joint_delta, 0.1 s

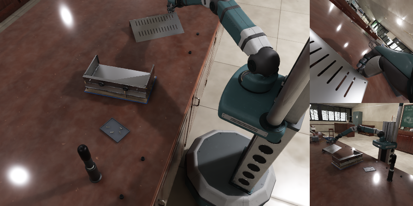R joints 36 72 47 8 0, 738 -473 36, 22 -16 -96, 78 -56 27, 4, tips 15 38 124, 21 57 125, 4 57 126. Torso joints 556. Base. Camera 13 847 944, 34 -53 -78, -84 -53 -1

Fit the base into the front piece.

R502458564525501502t500498500i500500500m500500501 B500500500
